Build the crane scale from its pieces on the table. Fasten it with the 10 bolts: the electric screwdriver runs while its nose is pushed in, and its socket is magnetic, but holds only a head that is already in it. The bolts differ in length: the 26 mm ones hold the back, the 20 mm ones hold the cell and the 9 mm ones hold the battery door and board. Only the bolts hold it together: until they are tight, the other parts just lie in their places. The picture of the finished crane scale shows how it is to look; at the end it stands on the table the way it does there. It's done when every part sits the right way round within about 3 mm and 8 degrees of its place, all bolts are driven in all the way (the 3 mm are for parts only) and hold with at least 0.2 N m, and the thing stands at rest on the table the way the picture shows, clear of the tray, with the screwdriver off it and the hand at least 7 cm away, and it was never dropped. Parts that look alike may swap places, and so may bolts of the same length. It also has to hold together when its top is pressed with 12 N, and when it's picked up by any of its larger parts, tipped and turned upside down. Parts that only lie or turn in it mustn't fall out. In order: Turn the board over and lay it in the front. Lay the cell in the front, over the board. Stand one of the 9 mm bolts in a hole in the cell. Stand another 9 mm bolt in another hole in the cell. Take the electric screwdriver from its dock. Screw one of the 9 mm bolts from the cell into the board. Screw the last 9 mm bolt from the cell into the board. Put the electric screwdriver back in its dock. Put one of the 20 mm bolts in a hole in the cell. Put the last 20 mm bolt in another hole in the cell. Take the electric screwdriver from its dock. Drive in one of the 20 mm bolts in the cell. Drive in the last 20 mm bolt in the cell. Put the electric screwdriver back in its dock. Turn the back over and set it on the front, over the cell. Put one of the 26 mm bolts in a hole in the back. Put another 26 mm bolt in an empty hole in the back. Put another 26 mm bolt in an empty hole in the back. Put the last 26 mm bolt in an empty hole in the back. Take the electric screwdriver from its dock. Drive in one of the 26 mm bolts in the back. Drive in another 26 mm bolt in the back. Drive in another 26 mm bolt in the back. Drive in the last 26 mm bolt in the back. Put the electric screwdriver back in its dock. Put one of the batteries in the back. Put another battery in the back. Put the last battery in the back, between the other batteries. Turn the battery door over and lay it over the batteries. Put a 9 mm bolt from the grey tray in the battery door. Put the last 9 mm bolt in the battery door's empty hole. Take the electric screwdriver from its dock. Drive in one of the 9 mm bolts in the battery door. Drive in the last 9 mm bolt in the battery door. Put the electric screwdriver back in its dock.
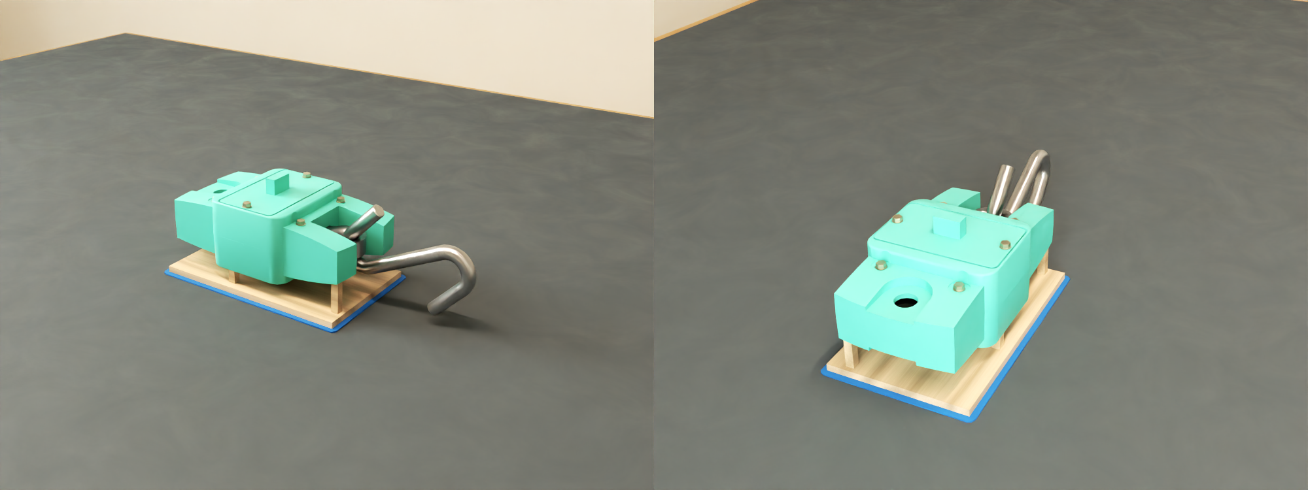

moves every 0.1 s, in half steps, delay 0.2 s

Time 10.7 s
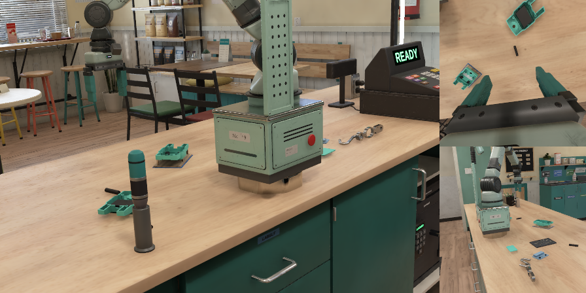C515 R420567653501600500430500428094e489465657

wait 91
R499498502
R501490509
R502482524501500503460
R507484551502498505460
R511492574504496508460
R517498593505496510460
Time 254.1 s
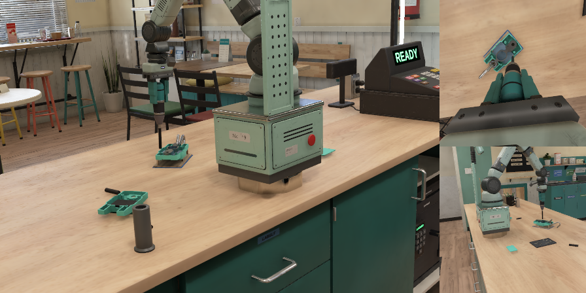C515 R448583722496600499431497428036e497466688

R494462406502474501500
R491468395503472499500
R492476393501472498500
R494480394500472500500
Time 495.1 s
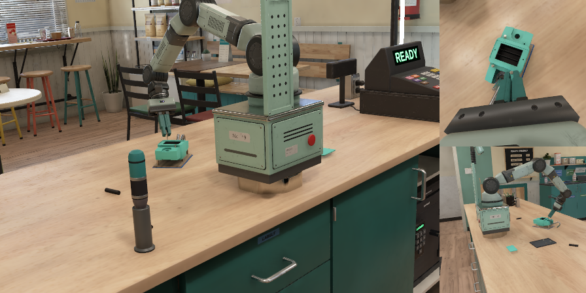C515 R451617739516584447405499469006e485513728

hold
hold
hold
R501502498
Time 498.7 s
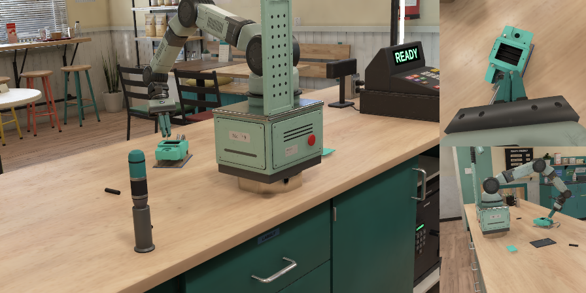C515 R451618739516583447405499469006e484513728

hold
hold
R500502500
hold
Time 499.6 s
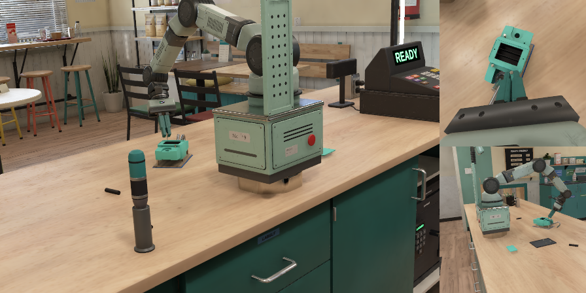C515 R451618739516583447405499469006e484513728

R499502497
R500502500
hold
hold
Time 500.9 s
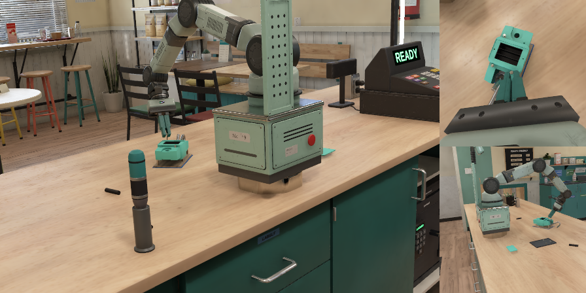C515 R451618739516583447405499469006e484513727

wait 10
R502500501
hold
R503502499
R502502501
hold
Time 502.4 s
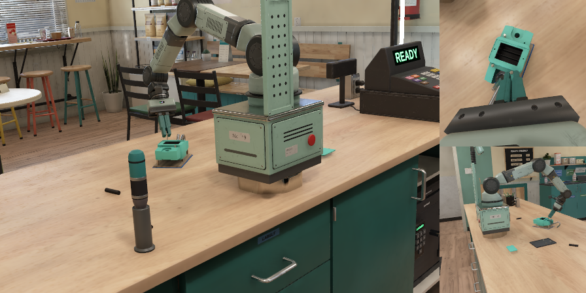C515 R451618739516584447405499469006e483513727

hold
R498502499
hold
hold
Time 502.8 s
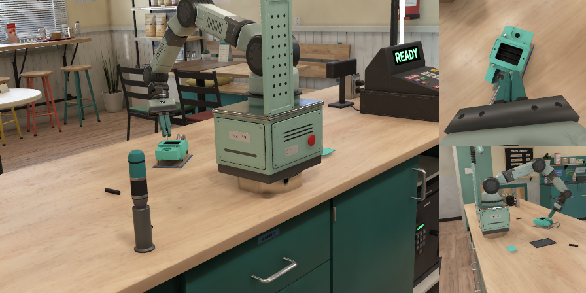C515 R451618739516583447405499469006e483513727

R498502499
R499502497500500500500
hold
R501502498
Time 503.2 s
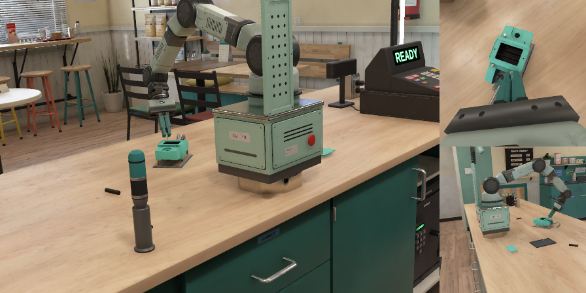C515 R451618739516583447405499469006e483513727

hold
R503502499
hold
R500502500
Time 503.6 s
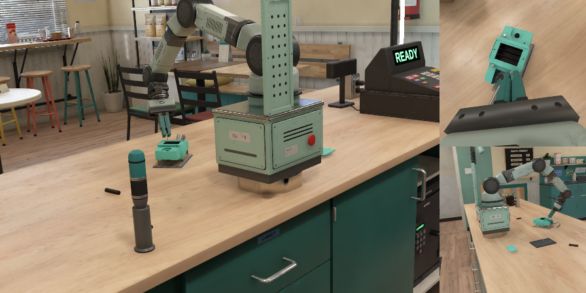C515 R451618739516583447405499469006e483513727

R499502502
hold
hold
hold
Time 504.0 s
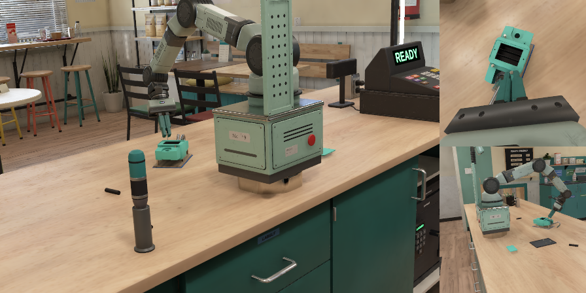C515 R451618739516583447405499469006e483513727

hold
hold
hold
hold
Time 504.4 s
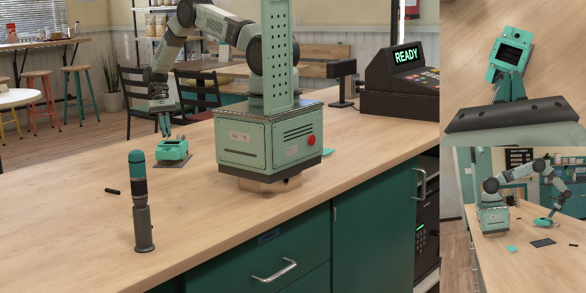C515 R451618739516583447405499469006e483513727

hold
hold
hold
hold
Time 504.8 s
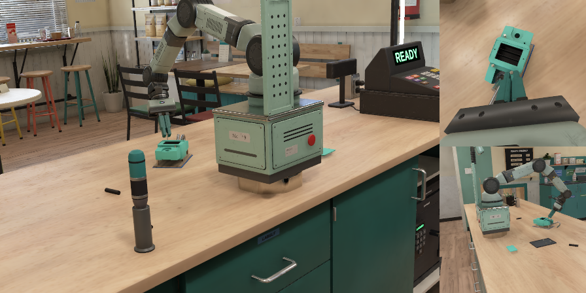C515 R451618739516583447405499469006e483513727

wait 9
R500500500
hold
R499500502
R497502501
hold
hold
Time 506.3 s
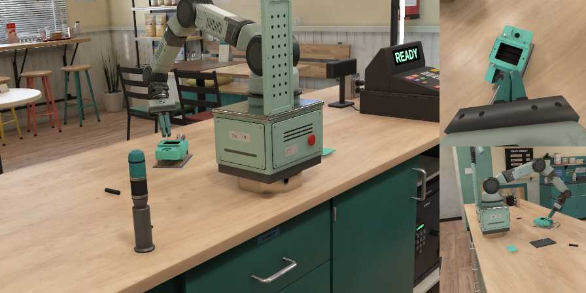C515 R451618739516583447405499469006e483513727

R499502497
hold
hold
R501502496
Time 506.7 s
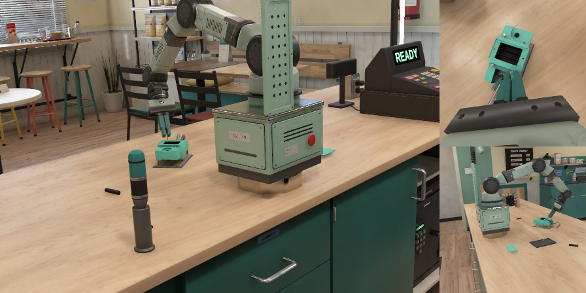C515 R451618739516583447405499469006e483513727

R503502497
hold
R502502501
R501502503
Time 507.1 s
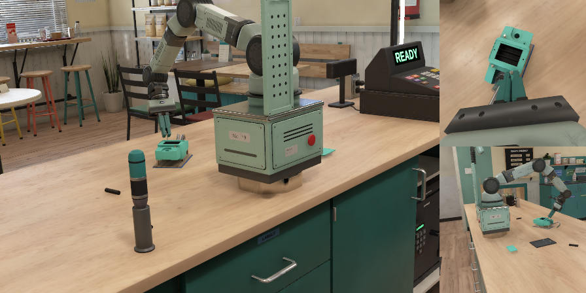C515 R451618739516583447405499469006e483513727

hold
R501502503
R499502502
hold
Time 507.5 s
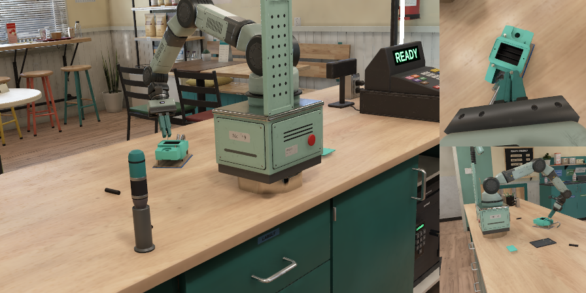C515 R451618739516583447405499469006e483513727

hold
R498502499
hold
hold
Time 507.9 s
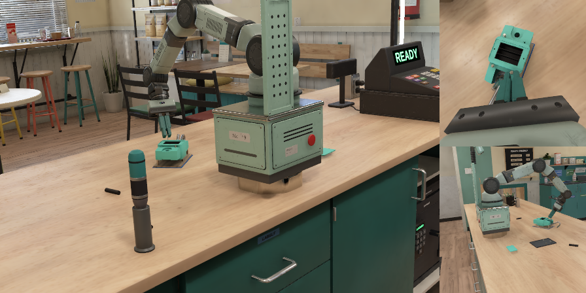C515 R451618739516583447405499469006e483514727

hold
hold
hold
hold
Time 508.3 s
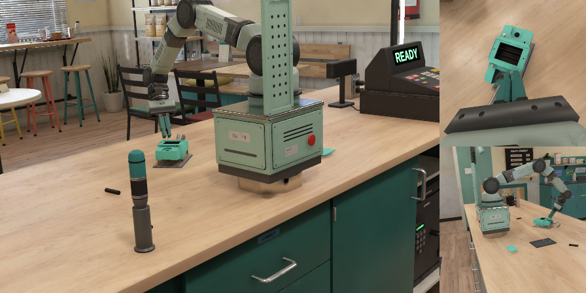C515 R451619739517583447405499469006e483514727

Re494498494
hold
hold
hold
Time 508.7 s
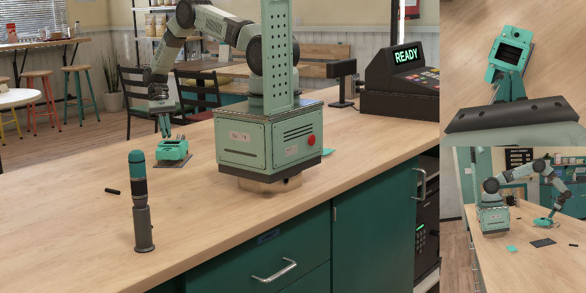C515 R451619739516583447405499469006e482514727

hold
hold
hold
hold
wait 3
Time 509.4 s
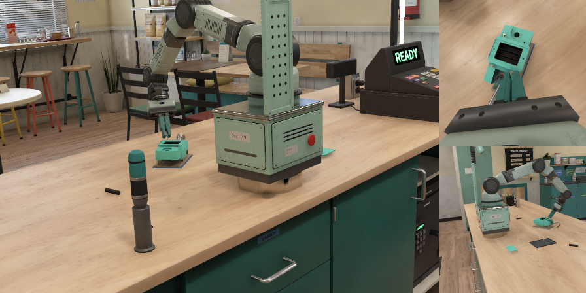C515 R451618739516583447405499469006e482514726

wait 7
R500502500
R500504500
R500506500
hold
R500504500
hold
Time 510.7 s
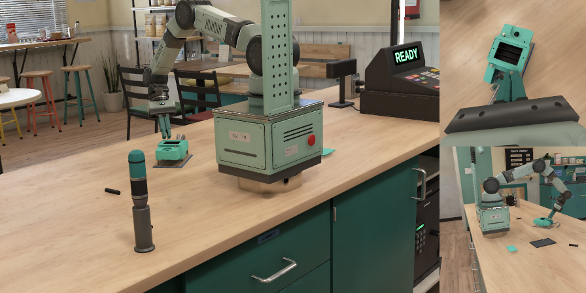C515 R451619739516583447405499469006e482514726

R501502498
R500502500
R500502500
hold
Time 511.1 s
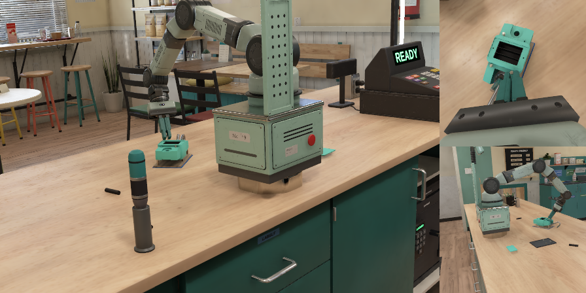C515 R451620739516583447405499469006e482515726

hold
hold
hold
hold
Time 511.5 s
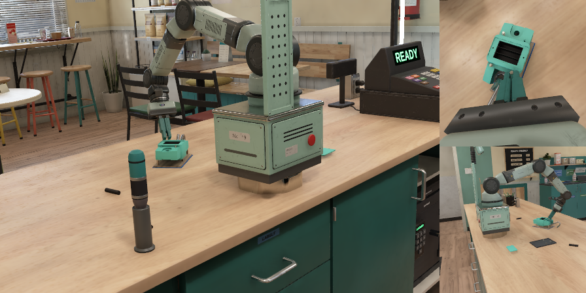C515 R451620739516583447405499469006e482515727

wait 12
R500500500500500500514
R500500500500500500505
hold
hold
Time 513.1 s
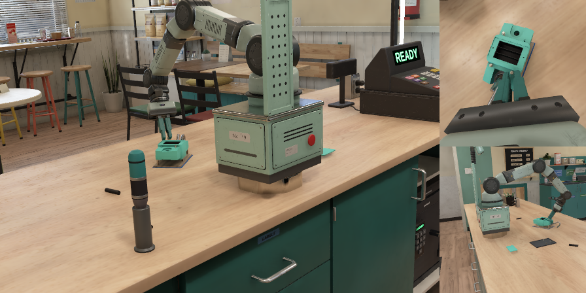C515 R451620739516583447405499469011e482515727

hold
hold
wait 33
R500496500
R500486500
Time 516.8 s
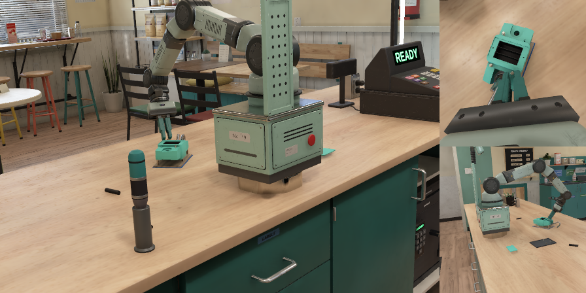C515 R451620739516583447405499469011e482515727

R504472501500502500500
R512458502500504500500
R535456510499512502516
R562466523499524504500
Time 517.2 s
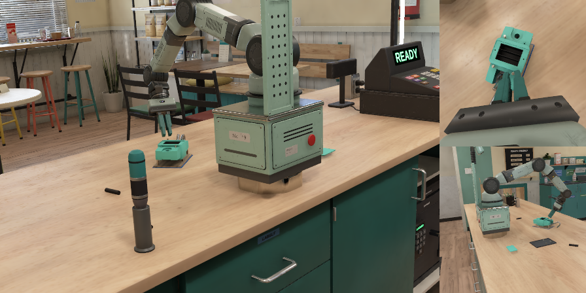C515 R452616739516583447405499470011e483512726

R582480532499532504500
R590494533498536506500
R592504533496536505500
R592508533494536504500
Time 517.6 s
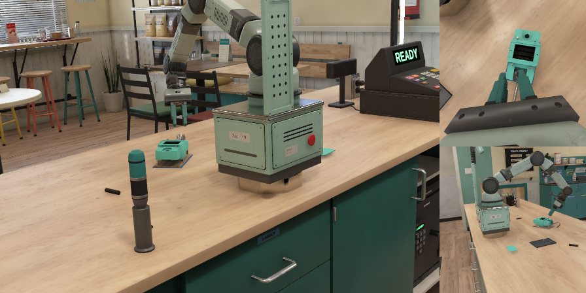C515 R465610744503583445401496488027e493503729

R592510533494534506500
R592510533492534505500
R591512531490534505500
R589514530488534504500
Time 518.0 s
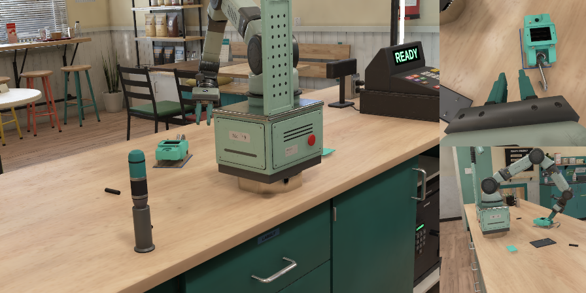C515 R485611752485581443401492515027e509500736

R589514530486532503500
R593516532485532505500
R593520530483532505500
R593522525482532504500
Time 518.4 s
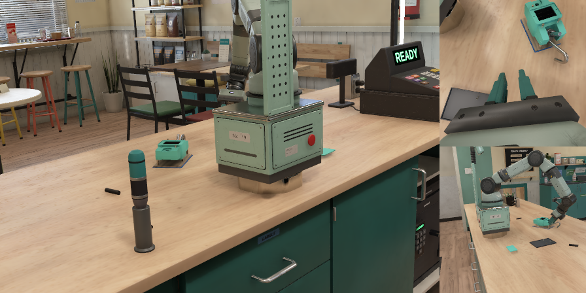C515 R505614758468574441409492540027e526505742

R585526523482530504500
R581532523483526505500
R569536521483522505500
R553536517486516503500
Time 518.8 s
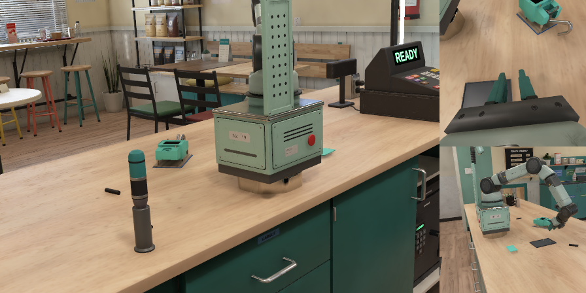C515 R524619764452565441421496561027e542515747

R538538512491510501500
R519536505496506501500
R508530501
R502520501
